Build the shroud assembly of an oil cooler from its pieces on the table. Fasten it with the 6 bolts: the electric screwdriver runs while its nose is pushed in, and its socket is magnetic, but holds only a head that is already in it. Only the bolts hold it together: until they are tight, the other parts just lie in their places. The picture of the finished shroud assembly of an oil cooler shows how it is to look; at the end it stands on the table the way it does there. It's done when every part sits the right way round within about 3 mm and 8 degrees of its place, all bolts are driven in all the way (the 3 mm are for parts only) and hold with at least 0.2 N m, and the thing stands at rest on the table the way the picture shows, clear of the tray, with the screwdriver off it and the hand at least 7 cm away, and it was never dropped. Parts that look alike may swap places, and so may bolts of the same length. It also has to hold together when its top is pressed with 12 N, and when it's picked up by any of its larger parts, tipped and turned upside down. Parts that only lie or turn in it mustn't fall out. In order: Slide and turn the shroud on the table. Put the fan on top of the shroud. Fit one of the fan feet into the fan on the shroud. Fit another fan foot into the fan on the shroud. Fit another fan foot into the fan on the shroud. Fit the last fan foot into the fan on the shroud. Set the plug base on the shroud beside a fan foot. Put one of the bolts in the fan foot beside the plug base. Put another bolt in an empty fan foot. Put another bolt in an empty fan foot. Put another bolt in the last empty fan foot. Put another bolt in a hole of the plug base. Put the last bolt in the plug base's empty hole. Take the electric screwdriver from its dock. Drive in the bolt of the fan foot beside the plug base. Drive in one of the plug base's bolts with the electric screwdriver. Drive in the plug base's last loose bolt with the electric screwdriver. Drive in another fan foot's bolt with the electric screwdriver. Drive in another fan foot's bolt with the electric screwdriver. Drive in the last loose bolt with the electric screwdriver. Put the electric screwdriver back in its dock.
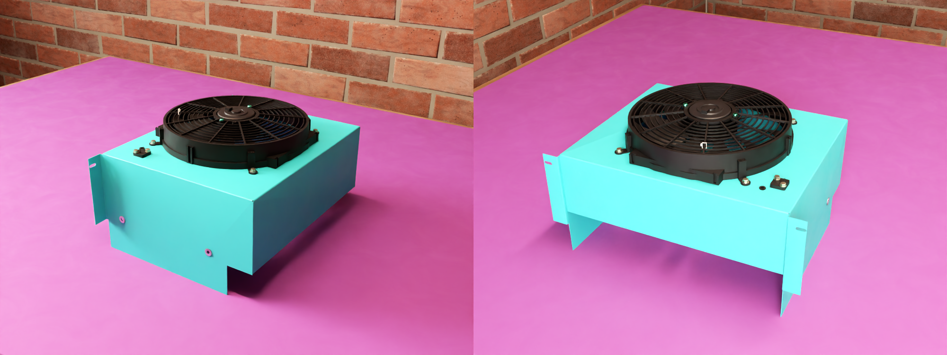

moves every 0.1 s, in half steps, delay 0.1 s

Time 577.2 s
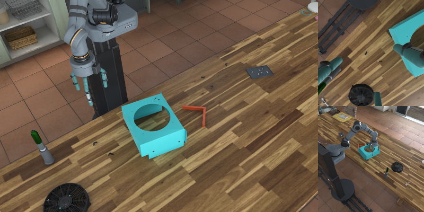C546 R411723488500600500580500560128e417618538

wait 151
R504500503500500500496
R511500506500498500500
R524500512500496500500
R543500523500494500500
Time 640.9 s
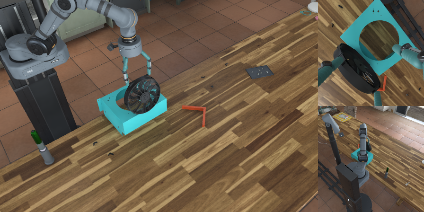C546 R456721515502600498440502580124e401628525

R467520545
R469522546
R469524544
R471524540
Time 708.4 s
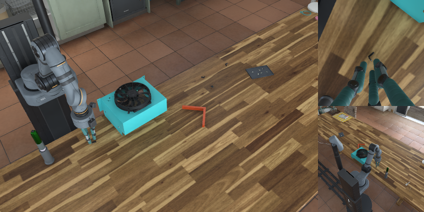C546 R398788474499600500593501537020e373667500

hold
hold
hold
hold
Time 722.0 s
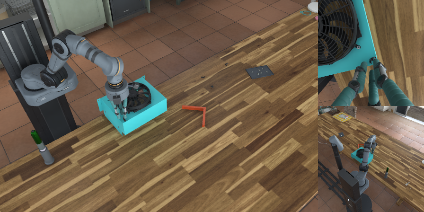C546 R441758485499600500590501457018e390671512

R500510502
hold
hold
R498500498500502500482
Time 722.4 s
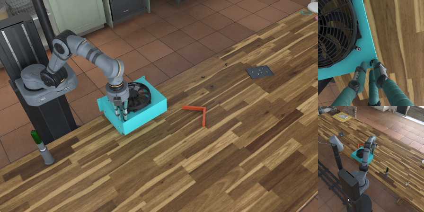C546 R441760485500600500590500457018e390672512

hold
R500500500500500500500
hold
hold
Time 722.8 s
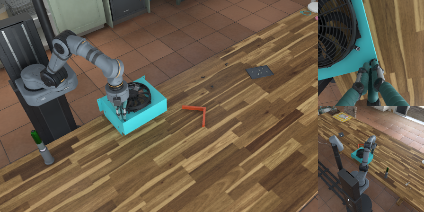C546 R441760485500600500590500457006e390672512

hold
hold
hold
hold
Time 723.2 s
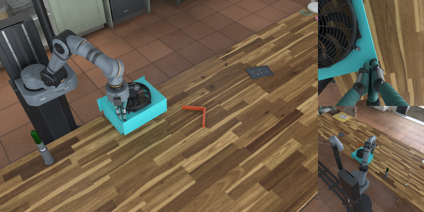C546 R441760485500600500590500457005e390672512

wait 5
R500496500
R500488500
R500476502500498500500
R501460506500492500500
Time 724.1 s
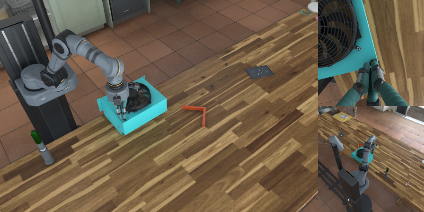C546 R441758485500600500590500457005e390671512

R502448512500482500500
R503444517500464500500
R505446521500448500500
R506450529500442502500
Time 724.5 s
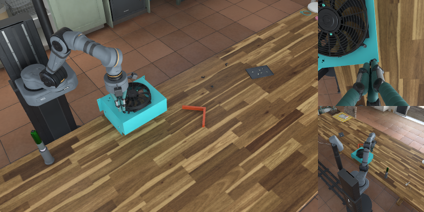C546 R441747488500600499597499477005e388670514

R506456537502442502500
R511466546502444500500
R514478551502444500500
R515490557500442500500
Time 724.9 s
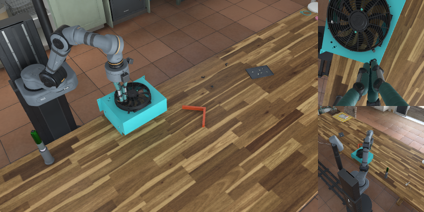C546 R443738497500600500598500520005e388669517

R515496561500442500500
R518500566500442500500
R520502568502442500500
R518502566502444500500
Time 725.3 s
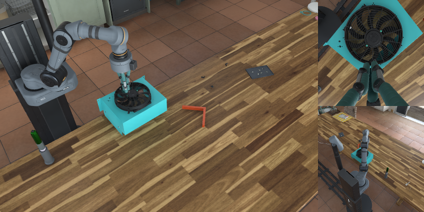C546 R447737511500600499579500561005e389668523

R514500563502444500500
R514498565500442500500
R514500567500442498500
R516502565500442500500
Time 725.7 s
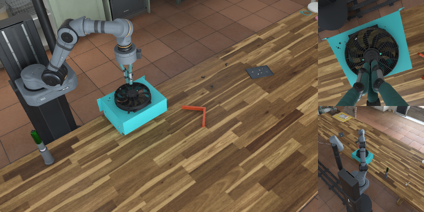C546 R450737525500600500546500589005e392669529

R514502563502442500500
R513506559502444500500
R514514553502444498500
R512528551500442498500
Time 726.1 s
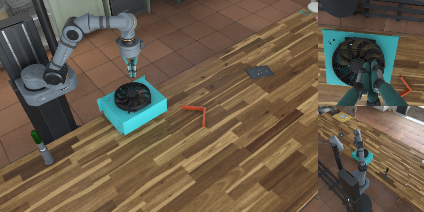C546 R453738539500600500504500600005e395670536

R511542544500446500500
R509544534500456500500
R507544521502468498500
R503538509502484498500
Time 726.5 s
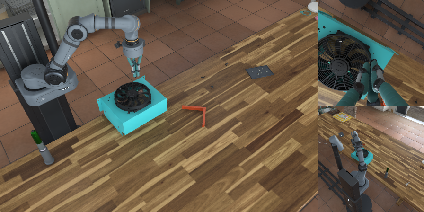C546 R455747548500600500466500594005e397672540

R500530500
R500520498
R500512498
hold
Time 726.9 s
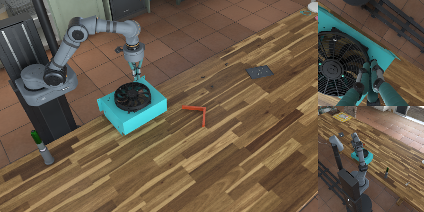C546 R456753548500600501463499593005e398673540

R500502498
hold
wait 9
R498500500
R496502497
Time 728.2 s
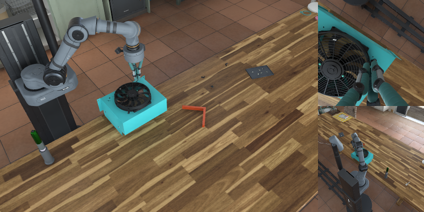C546 R456753548500600501463499593005e398673539

R496502497
R498502498
R500502500
hold
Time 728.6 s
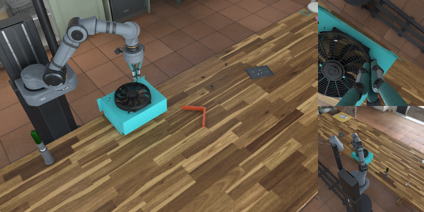C546 R455754547500600501463499593005e397673539

R498502500
R498502500
hold
R500502500
R502502500
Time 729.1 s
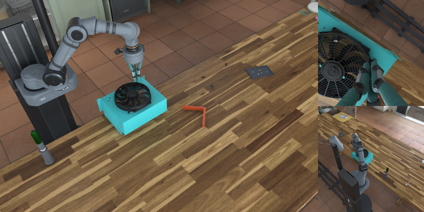C546 R455754547500600501463499593005e397673539

R502502498
R502502498
hold
R500502500
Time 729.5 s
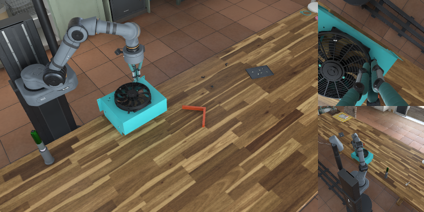C546 R455755547500600501463499593005e398673539

R498502500
R496502499
R496502499
R500502500
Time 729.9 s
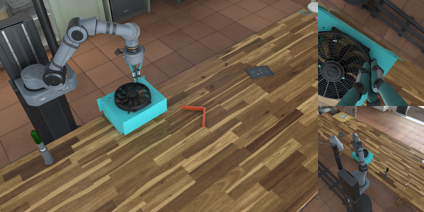C546 R455755547500600501463499593005e397673539

R502502498
R502502498
R502502498
R502502498
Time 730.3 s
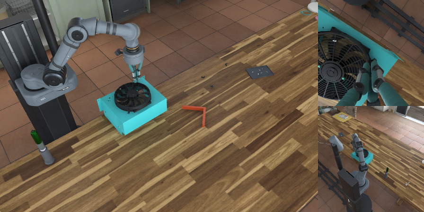C546 R455756547500600501463499593005e398673539

hold
R500502500
hold
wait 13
R500502500
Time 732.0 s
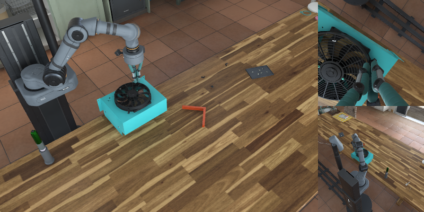C546 R455756547500600501463499593005e398673539

hold
hold
R500500500500500500514
R500500500500500500507
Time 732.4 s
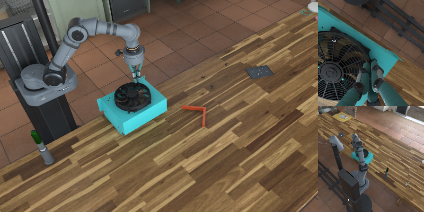C546 R455756547500600501463499593005e398673539

hold
hold
hold
hold
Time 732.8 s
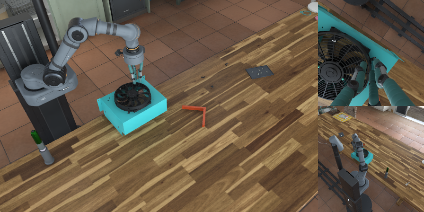C546 R455756547500600501463499593019e398673539

hold
hold
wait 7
R500496502
R501494506
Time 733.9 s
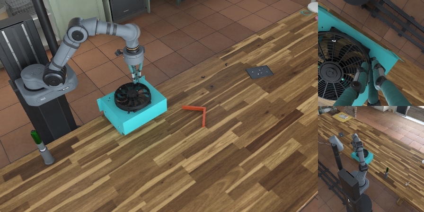C546 R455756547500600501463499593013e398673539

R504492515
R505496519
R505498521
R504500515
